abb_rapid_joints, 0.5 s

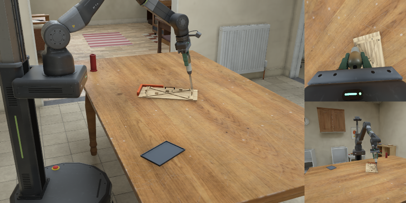R joints -21 58 67 -3 43 44, 699 174 932, 23 5 -97, -34 -93 -13, 34. Torso joints 537. Base. Camera 452 -1508 1420, 3 92 -39, 100 -3 0
MoveAbsJ [-21.5,57.5,66.8,-2.9,42.9,44.0], vmax, fine, tool0;
g_MoveTo 34.2;
Set_torso [537.3];
Set_base [0.0,0.0,0.0];

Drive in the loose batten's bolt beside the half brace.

MoveAbsJ [-21.7,53.1,82.9,-6.4,20.1,47.9], vmax, fine, tool0;
g_MoveTo 1.4;
Set_base [-0.1,0.0,0.0];
